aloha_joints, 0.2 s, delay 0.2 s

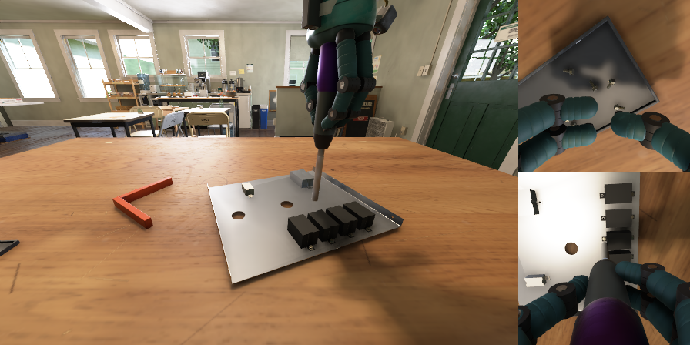R joints 102 52 -62 104 -87 100 54, 473 -97 197, 0 -2 -100, -94 -35 1, 19, tips 0 -18 145, 12 17 146, -12 19 147. L joints 56 104 -61 101 -75 63 67, 387 499 47, -5 -8 -100, 56 83 -9, 9, tips 0 14 130, 12 -13 130, -12 -13 131. Torso joints 424. Base. Head 0 24. Camera 194 0 232, 91 0 -41, 0 -100 0
[0.980, 1.818, -1.065, 1.763, -1.312, 1.096, 1.170, 0.08, 0.000, 0.014, 0.130, 0.012, -0.013, 0.130, -0.012, -0.013, 0.131, 1.782, 0.902, -1.076, 1.807, -1.513, 1.745, 0.939, 0.15, 0.000, -0.018, 0.145, 0.012, 0.017, 0.146, -0.012, 0.019, 0.147, 0.424, 0.000, 0.000, 0.000, 0.000, 0.420]

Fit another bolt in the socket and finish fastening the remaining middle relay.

[1.014, 1.765, -1.189, 1.730, -1.340, 1.030, 1.153, 0.07, 0.000, 0.014, 0.130, 0.012, -0.012, 0.131, -0.012, -0.012, 0.131, 1.769, 0.897, -1.083, 1.801, -1.518, 1.737, 0.933, 0.04, 0.000, 0.012, 0.130, 0.012, -0.007, 0.134, -0.012, -0.008, 0.135, 0.428, 0.000, 0.000, 0.000, 0.000, 0.422]
